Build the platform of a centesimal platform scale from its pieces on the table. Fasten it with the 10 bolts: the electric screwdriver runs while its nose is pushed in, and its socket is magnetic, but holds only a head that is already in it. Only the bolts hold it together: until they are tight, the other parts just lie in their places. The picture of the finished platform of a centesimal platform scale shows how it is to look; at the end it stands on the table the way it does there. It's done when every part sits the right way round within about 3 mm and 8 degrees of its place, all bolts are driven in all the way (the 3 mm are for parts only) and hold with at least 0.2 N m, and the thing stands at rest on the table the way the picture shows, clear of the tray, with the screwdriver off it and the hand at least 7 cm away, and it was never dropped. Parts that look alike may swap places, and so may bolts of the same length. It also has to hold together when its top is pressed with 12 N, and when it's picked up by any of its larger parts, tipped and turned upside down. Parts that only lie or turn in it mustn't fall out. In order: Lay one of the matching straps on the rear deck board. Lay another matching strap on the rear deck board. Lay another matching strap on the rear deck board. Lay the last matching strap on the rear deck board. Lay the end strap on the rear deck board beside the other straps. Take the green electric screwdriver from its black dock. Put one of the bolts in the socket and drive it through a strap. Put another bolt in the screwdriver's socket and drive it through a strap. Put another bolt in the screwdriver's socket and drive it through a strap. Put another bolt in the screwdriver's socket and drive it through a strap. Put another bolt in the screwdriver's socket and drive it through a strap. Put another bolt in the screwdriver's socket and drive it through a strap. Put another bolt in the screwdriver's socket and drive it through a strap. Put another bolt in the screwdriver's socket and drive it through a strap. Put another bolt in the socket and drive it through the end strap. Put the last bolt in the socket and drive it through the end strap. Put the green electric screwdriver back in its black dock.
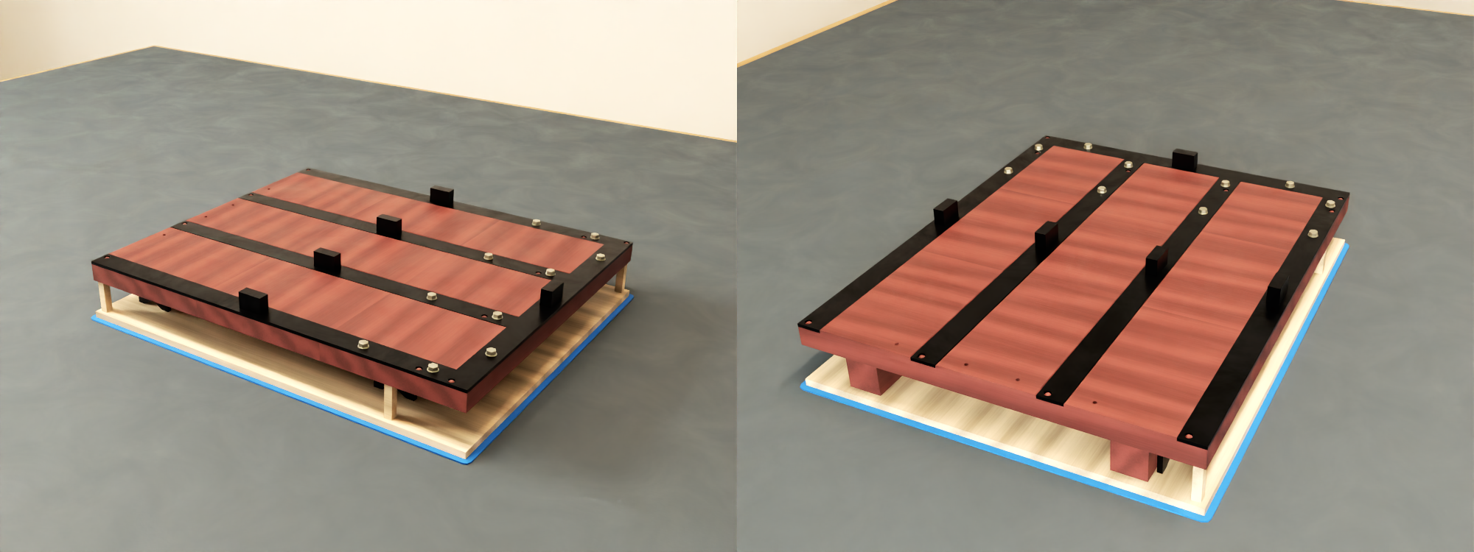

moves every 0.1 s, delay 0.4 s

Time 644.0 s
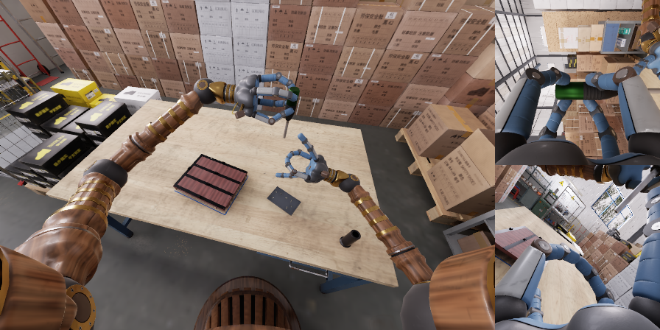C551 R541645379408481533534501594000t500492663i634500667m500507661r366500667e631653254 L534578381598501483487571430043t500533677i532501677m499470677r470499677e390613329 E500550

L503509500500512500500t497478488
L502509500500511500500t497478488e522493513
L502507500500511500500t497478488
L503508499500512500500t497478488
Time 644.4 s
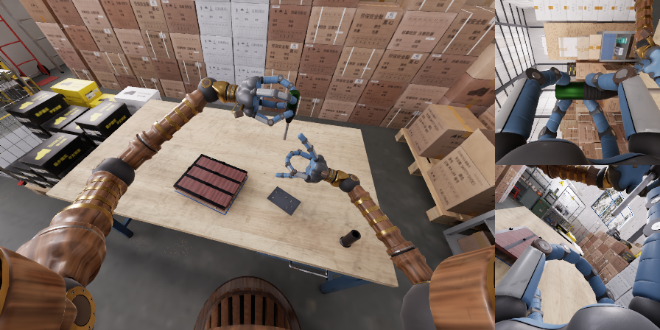C551 R541645379408481533534501594000t500492663i634500667m500507661r366500667e631653254 L535581381595501470478571433043t500533677i532501677m499470677r470499677e398614333 E500550

L503508499501512500500t497478488e531495511
L504509499501511500500t497478488e534499510
L504509498500511500500t497478488
L504510498500512500500t497478488
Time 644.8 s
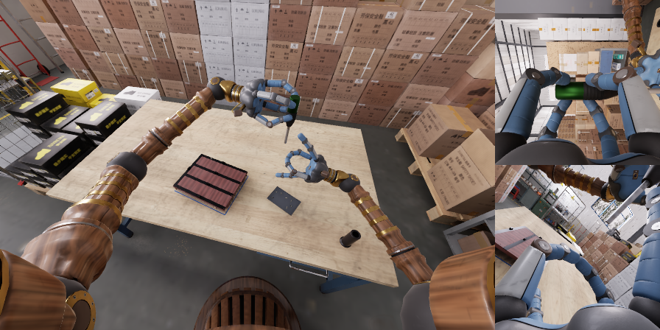C551 R541644379408481533534501594000t500492663i634500667m500507661r366500667e631653254 L536585381590501456468570436043t500533677i532501677m499470677r470499677e405612337 E500550

L504511498500511500500t497478488
L505514497500509500500t497478488
L505515496500508500500t497478488
L505513496500505500500t497478488
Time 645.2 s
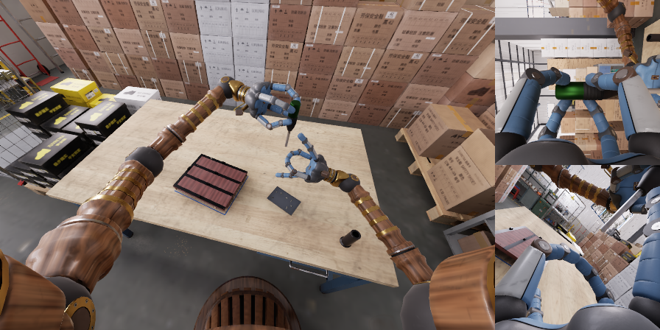C551 R541644379408481533534501594000t500492663i634500667m500507661r366500667e631653254 L537589380580500440458571443043t500533677i532501677m499470677r470499677e418611341 E500550

L504511497501502501500t497478488
L502507498t497478488
Lt497478488
Lt497478488
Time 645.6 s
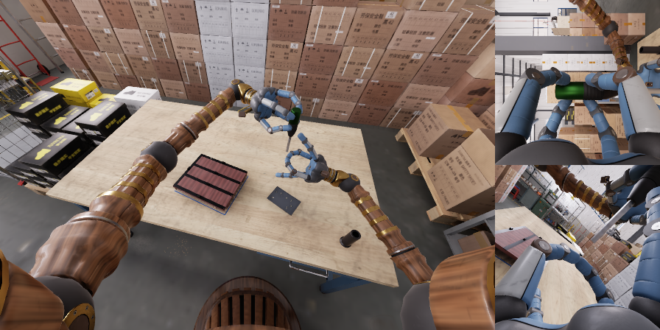C551 R541644379408481533534501594000t500492663i634500667m500507661r366500667e631653254 L539596380571500429450570450043t500533677i532501677m499470677r470499677e429608344 E500550

L498498498t497478488
Lt497478489
Lt497478489
Lt497478488
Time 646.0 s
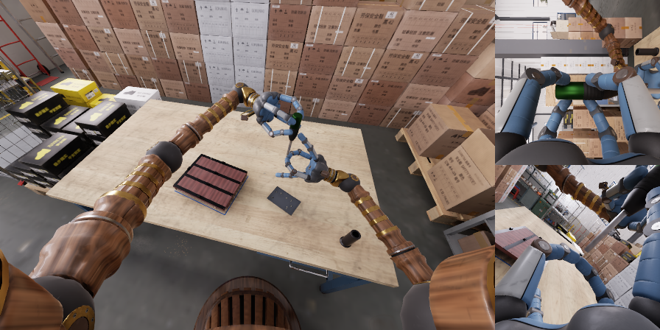C551 R541644378408481533534501594000t500492663i634500667m500507661r366500667e631653254 L541599379569501428448570451043t500533677i532501677m499470677r470499677e432608344 E500550

Lt497478488
Lt497478488
Lt497478488
Lt497478488
Lt497478488
Lt497478488
Lt497478488
Lt497478488
Lt497478488
Lt497478488
Lt497478488
Lt497478488
Lt497478488
Lt497478488
Lt497478488
Lt497478488
Lt497478488
Lt497478488
Lt497478488
Lt497478488
Lt497478488
Lt497478488
Lt497478488
Lt497478488
Lt497478488
Lt497478488
Lt497478488
Lt497478488
Lt497478488
Lt497478488
Lt497478488
Lt497478488
Lt497478488
Lt497478488
Lt497478488
Lt497478488
Lt497478489
Lt497478489
Lt497478488
Lt497478488
Lt497478488
Lt497478488
Lt497478488
Rt500501499 Lt497478488
Lt497478488
Lt497478488
Lt497478488
Lt497478488
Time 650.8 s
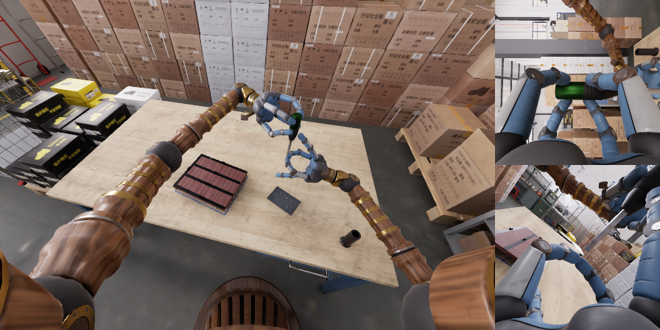C551 R541644379408481533534501594000t500492663i634500667m500507661r366500667e631653254 L541599379569501428448570451043t500533677i532501677m499471677r470499677e432608344 E500550

Lt497478488
Lt497478488
Lt497478488
Lt497478488
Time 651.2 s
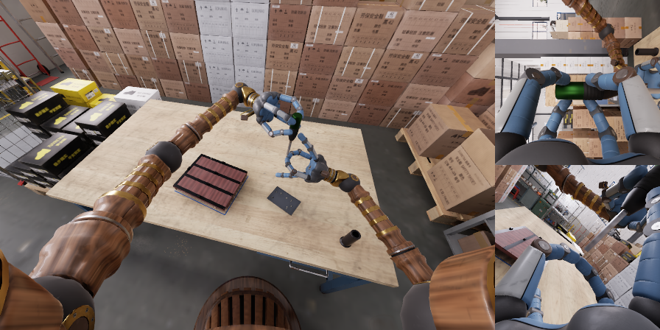C551 R541644379408481533534501594000t500492663i634500667m500507661r366500667e631653254 L541599379569501428448570451043t500533677i532501677m499470677r470499677e432608344 E500550

Lt497478488
Lt497478488
Lt497478488
Lt497478488
Lt497478488
Lt497478488
Lt497478488
Lt497478488
Lt497478488
Lt497478488
Lt497478488
Lt497478488
R499498499 Lt497478488
R500496499 Lt497478488
R500494500 Lt497478488
R499494500 Lt497478488
R499495499 Lt497478488
Lt497478488
R500497499 Lt497478488
Lt497478488
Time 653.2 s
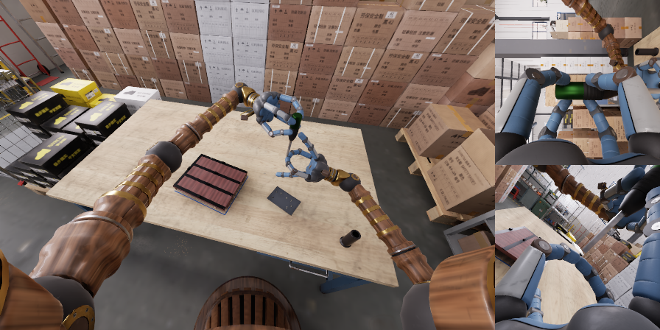C551 R541643379408481533534501594000t500492663i634500667m500507661r366500667e631652254 L541599379569501428448570451043t500533677i532501677m499470677r470499677e432608344 E500550

R499498499 Lt497478488
Lt497478488
Lt497478488
R498498497 Lt497478488
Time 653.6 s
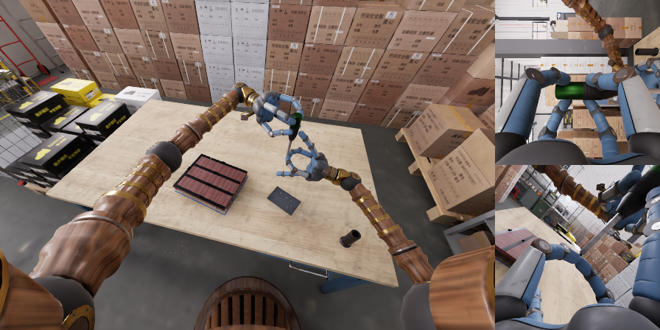C551 R541642379408481533534501594000t500492663i634500667m500507661r366500667e632652254 L541599379569501428448570451043t500533677i532501677m499470677r470499677e432608344 E500550

Lt497478488
R499499499 Lt497478488
R499499500 Lt497478489
R498498500 Lt497478488
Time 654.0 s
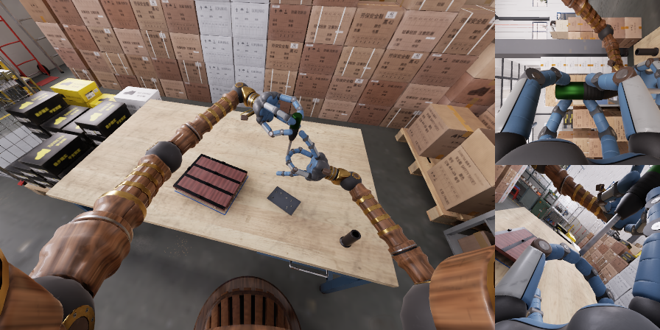C551 R541642379408481533534501594000t500492663i634500667m500507661r366500667e632652254 L541599379569501428448570451043t500533677i532501677m499470677r470499677e432608344 E500550

Lt497478488i467481479
R499498498 Lt497478488
R500498497 Lt497478488
Lt497478489
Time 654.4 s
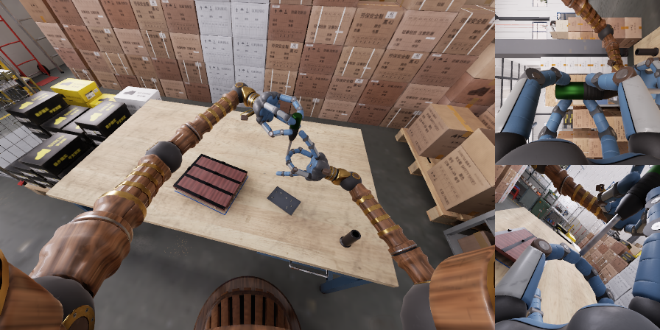C551 R541641379408481533534501594000t500492663i634500667m500507661r366500667e632652254 L541599379569501428448570451043t500533677i532501677m499470677r470499677e432608344 E500550

R499498499t500502499 Lt497478489
Lt497478488
R499499499 Lt497478488
R499500499 Lt497478489
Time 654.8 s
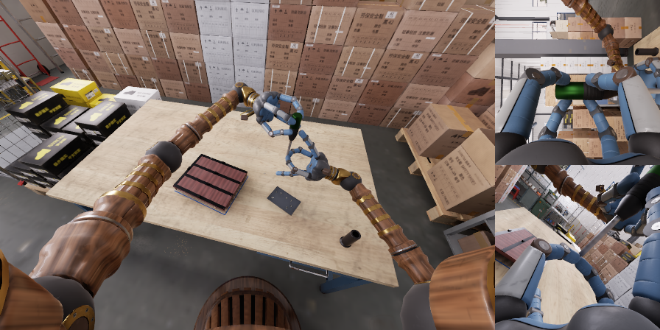C551 R541641379408481533534501594000t500492663i634500667m500507661r366500667e632652254 L541599379569501428448570451043t500533677i532501677m499470677r470499677e432608344 E500550

R500502499t500502498m500499500 Lt497478489
R500504499 Lt497478489
R499505499 Lt497478488
R499506499 Lt497478488
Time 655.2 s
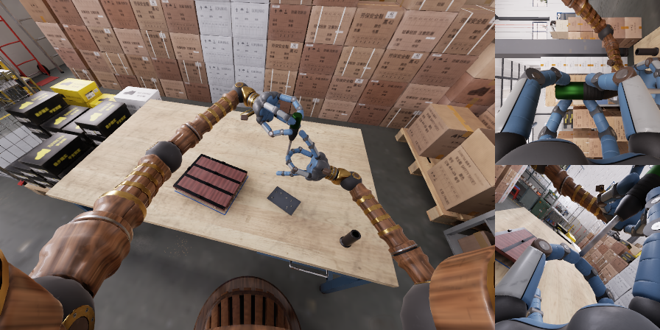C551 R541641379408481533534501594000t500492663i634500667m500507661r366500667e632652254 L541599379569501428448570451043t500533677i532501677m499470677r470499677e432608344 E500550

R499506499 Lt497478488
R499503499 Lt497478488
Lt497478488
Lt497478488
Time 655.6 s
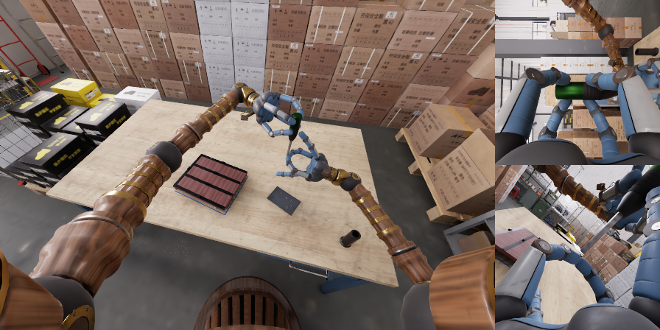C551 R541643379408480533534501594000t500493662i634500667m500507661r366500667e631653254 L541599379569501428448570451043t500533677i532501677m499471677r470499677e432608344 E500550

R499499498 Lt497478488
Lt497478488
Lt497478488
Lt497478488
Lt497478488
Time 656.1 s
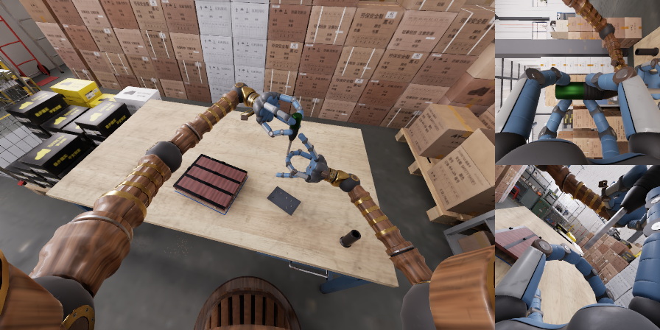C551 R541645379408481533534501594000t500493662i634500667m500507661r366500667e630653254 L541599379569501428448570451043t500533677i532501677m499470677r470499677e432608344 E500550

R499499499 Lt497478488
Lt497478488
Lt497478488
Lt497478488
Lt497478488
Lt497478488
Lt497478488
Lt497478488
Lt497478488
Lt497478488
Lt497478488
Lt497478488
Lt497478488
Lt497478488
Lt497478488
Lt497478488
Lt497478488
Lt497478488
Lt497478488
Lt497478488
Lt497478488
Lt497478488
Lt497478488
Lt497478488
Lt497478488
Lt497478488i468481480
Lt497478488
Lt497478488
Lt497478488
Lt497478488
Lt497478488
Lt497478488
Lt497478488
Lt497478488
Lt497478488
Lt497478488
Lt497478488
Lt497478488
Lt497478488
Lt497478488
Lt497478489
Lt497478489
Lt497478488
Lt497478488
Lt497478488
Lt497478488
Lt497478488
Lt497478488
Lt497478488
Lt497478488
Lt497478488
Lt497478488
Lt497478488
Lt497478488
Lt497478488
Lt497478488
Lt497478488
Lt497478488
Lt497478488
Lt497478488
Lt497478488
Lt497478488
Lt497478488
Lt497478488
Lt497478488
Lt497478488
Lt497478488
Lt497478488
Lt497478488
Lt497478488
Lt497478488
Lt497478489
Lt497478489
Lt497478488
Lt497478488
Lt497478488
Lt497478488
Lt497478488
Lt497478488
Lt497478488
Lt497478488
Lt497478488
Lt497478488
Lt497478488
Lt497478488
Lt497478488
Lt497478488
Lt497478488
Lt497478488
Lt497478489
Lt497478489
Lt497478488
Lt497478488
Lt497478488
Lt497478488
Lt497478488
Lt497478488
Lt497478488
Lt497478488
Lt497478488
Lt497478488
Lt497478488
Lt497478488
Lt497478488
Lt497478488
Lt497478488
Lt497478489
Lt497478489
Lt497478488
Lt497478488
Lt497478488
Lt497478488
Lt497478488
Lt497478488
Lt497478488
Lt497478488
Lt497478488
Lt497478488
Lt497478488
Lt497478488
Lt497478488
Lt497478488
Lt497478488
Lt497478488
Lt497478489
Lt497478489
Lt497478488
Lt497478488
Lt497478488
Lt497478488
Lt497478488
Lt497478488
Lt497478488
Lt497478488
Lt497478488
Lt497478488
Lt497478488
Lt497478488
Lt497478488
Lt497478488
Lt497478488
Lt497478489
Lt497478489
Lt497478488
Lt497478488
Lt497478488
Lt497478488
Lt497478488
Lt497478488
Lt497478488
Lt497478488
Lt497478488
Lt497478488
Lt497478488
Lt497478488
Lt497478488
Lt497478488
Lt497478488
Lt497478488
Lt497478489
Lt497478489
Lt497478488
Lt497478488
Lt497478488
Lt497478488
Lt497478488
Lt497478488
Lt497478488
Lt497478488
Lt497478488
Lt497478488
Lt497478488
Lt497478488
Lt497478488
Lt497478488
Lt497478488
Lt497478489
Lt497478489
Lt497478488
Lt497478488
Lt497478488
Lt497478488
Lt497478488
Lt497478488
Lt497478488
Lt497478488
Lt497478488
Lt497478488
Lt497478488
Lt497478488
Lt497478488
Lt497478488
Lt497478488
Lt497478489
Lt497478489
Lt497478488
Lt497478488
Lt497478488
Lt497478488
Lt497478488
Lt497478488
Lt497478488
Lt497478488
Lt497478488
Lt497478488
Lt497478488
Lt497478488
Lt497478488
Lt497478488
Lt497478488
Lt497478489
Lt497478489
Lt497478488
Lt497478488
Lt497478488
Lt497478488
Lt497478488
R504500497500500499500 L496496499500497499500t497478488
R512503493500500498500e507493496 L490492501500492499500t497478488e478506495
R516507488497500492500e514488492 L484487501500486500500t497478488
R514512486493500481500e522481490 L481480500500481500500t497478488
R507516486491499474500e527475496 L483474499500478500500t497478489
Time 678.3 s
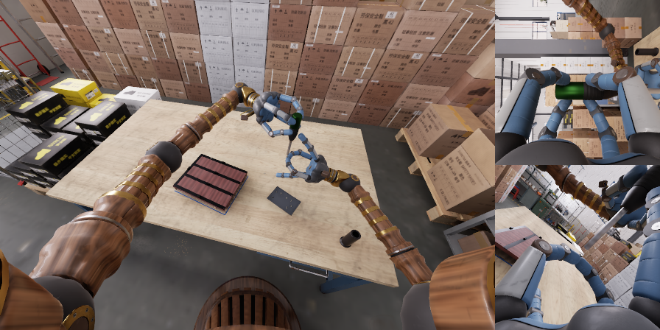C551 R541645379408481533534501594000t500493662i634500667m500507661r366500667e630653254 L541599379570501428449570451043t500533677i532501677m499471677r470499677e432608344 E500550

R501516488490499471500e529470506 L488470498500477500500t497478489
R497517490489500469500e527469515 L493470498499478499500t497478488
R496517491489500469500e522471523 L496473497499480499500t497478488
R496517491489500469500e521467532 L497478497500484499500t497478488
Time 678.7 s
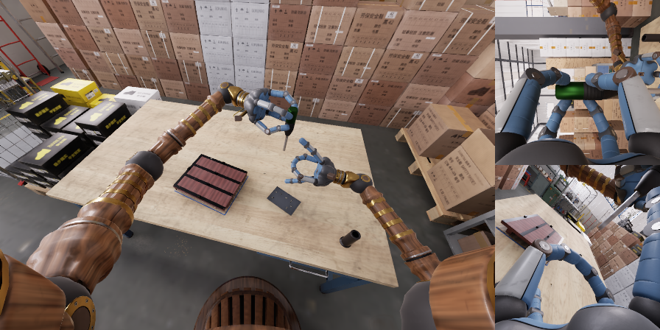C551 R548651374406501534534500594000t500493662i635500667m500507661r366500667e636649249 L535593381584501446461571441043t500533677i532501677m499471677r470499677e416614339 E500550

R495517491489500469500 L497483497500489499500t497478488
R494517491489500469500 L498490498500494499500t497478488
R494518491489500469500 L498495499t497478488
R494519490489500469500 Lt497478488
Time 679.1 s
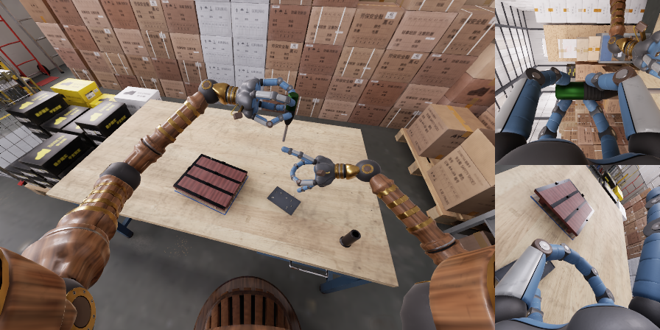C551 R547660370417548529533500594000t500493662i635500667m500507661r366500667e647636253 L534581381597501475481570431043t500533677i532501677m499471677r470499677e398618331 E500550

R493520490489500470500 Lt497478488
R493523490489500470500 Lt497478489
R494529491489500471500 Lt497478489
R495534493491500476500e459504552 Lt497478488
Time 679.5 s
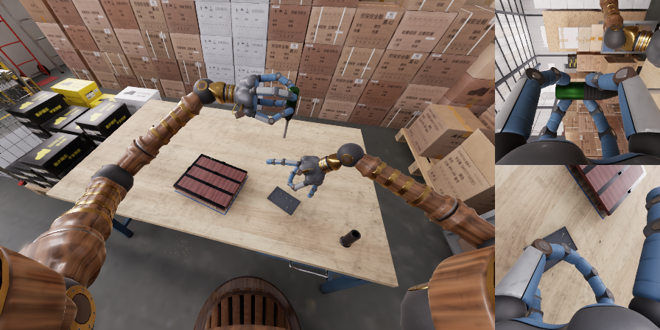C551 R546671365454587516533500594000t500493662i635500667m500507661r366500667e655610282 L534578381598500483487571430043t500533677i532501677m499471677r470499677e393618328 E500550

R497538494495500484500e468522527 Lt497478488
R498539495497500492500 Lt497478488
R499537497 Lt497478488
R499533498 Lt497478488
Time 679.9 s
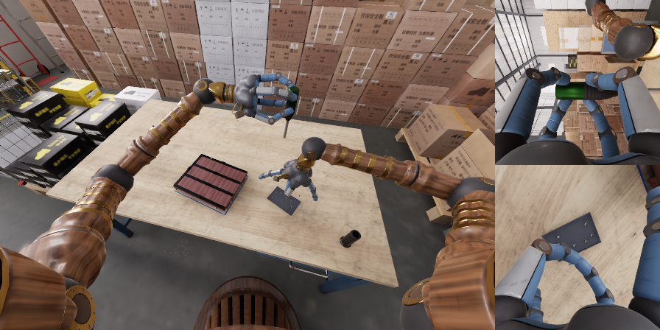C551 R546683362489599504534500594000t500493662i635500667m500507661r366500667e646602305 L534578381598500483487571430043t500533677i532501677m499471677r470499677e393618328 E500550

R499528497 Lt497478488
R499522497e495509498 Lt497478488
R499514499 Lt497478489
R499508499 Lt497478489
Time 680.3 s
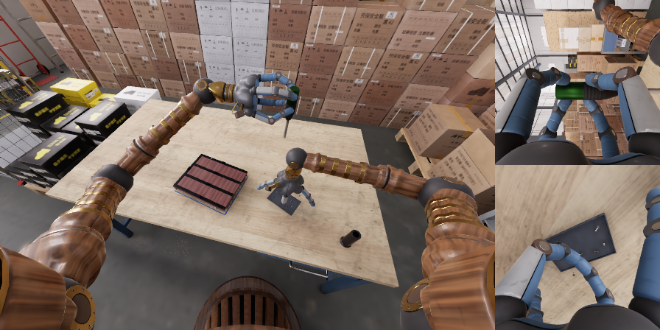C551 R546701361500600500534500594000t500493662i635500667m500507661r366500667e635612311 L534578381598500483487571430043t500533677i532501677m499471677r470499677e393618328 E500550

Lt497478488
Rt500500499m500499500r499500499 Lt497478488
Rt500497500i504500497m500503501r495500497 Lt497478488
Rt500494500i509500493m500506501r490500492 Lt497478488
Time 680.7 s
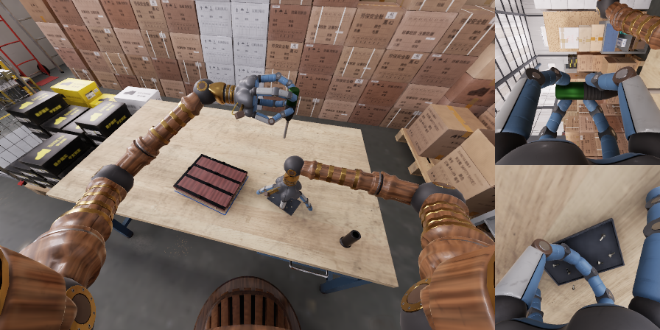C551 R545708361500600500534500594000t500493662i635500667m500507661r366500667e634615310 L534578381598500483487571430043t500533677i532501677m499471677r470499677e393618328 E500550

Rt500493500i511500491m500508501r490500492 Lt497478488
Lt497478488
Lt497478488
Rr496500496 Lt497478489
Lt497478489
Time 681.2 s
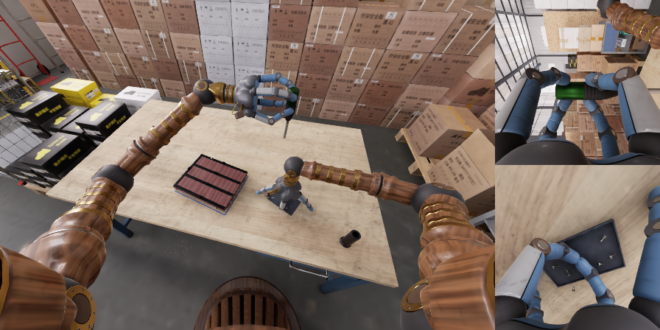C551 R546709361500600500534500594000t500490662i638500664m500509662r360500663e634616310 L534578381598500483487571430043t500533677i532501677m499471677r470499677e393618328 E500550

R500497499r497500497 Lt497478488
R499491499r497500497 Lt497478488
R500485499 Lt497478488
R504482497 Lt497478488
R506482496r497500497 Lt497478488
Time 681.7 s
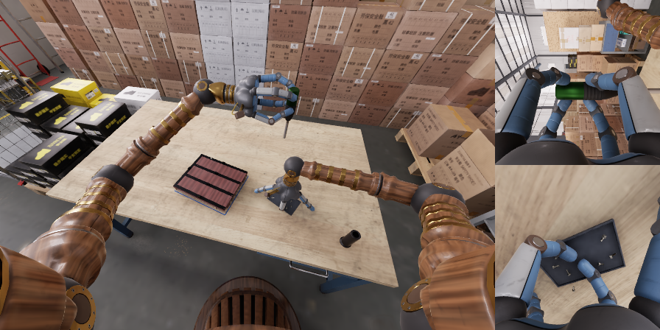C551 R546709361500600500534500594011t500485662i646500657m500515663r357500660e634616310 L534578381598500483487571430043t500533677i532501677m499471677r470499677e393618328 E500550

R506484497e506491500 Lt497478488
R504489497 Lt497478488
Rr497500497 Lt497478489
Lt497478489
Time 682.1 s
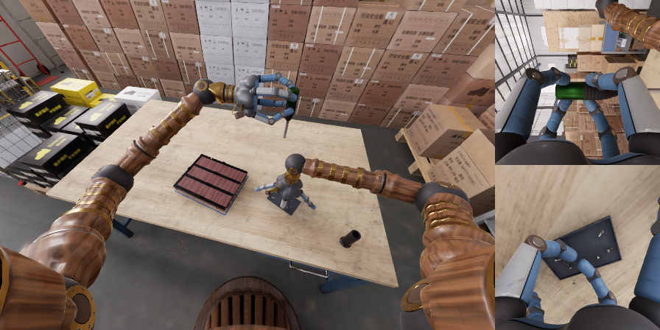C551 R546703360500600500534500594011t500485662i646500657m500515663r358500661e636613309 L534578381598500483487571430043t500533677i532501677m499471677r470499677e393618328 E500550

Rr497500497 Lt497478488
Rr497500497 Lt497478488
Rr497500497 Lt497478488
Rr497500497 Lt497478488
